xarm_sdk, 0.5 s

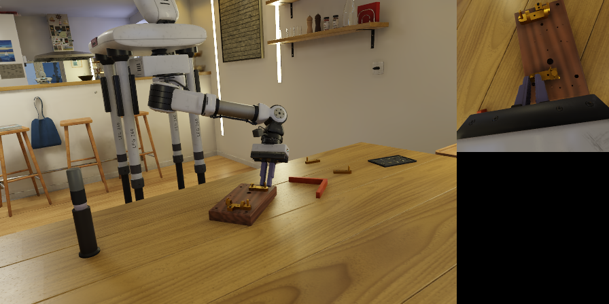R 779 68 55, 32 -46 -83, -83 -56 -1, 11. Base. Camera 1555 -511 399, -84 49 -24, 52 85 -7
arm.set_servo_cartesian([779.0, 68.1, 54.6, -179.3, -34.2, -56.4])
arm.set_gripper_position(82)
base.move(0.0, 0.0, 0.0)

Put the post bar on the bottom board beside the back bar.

arm.set_servo_cartesian([778.5, 70.1, 79.5, -179.2, -34.1, -56.4])
arm.set_gripper_position(83)
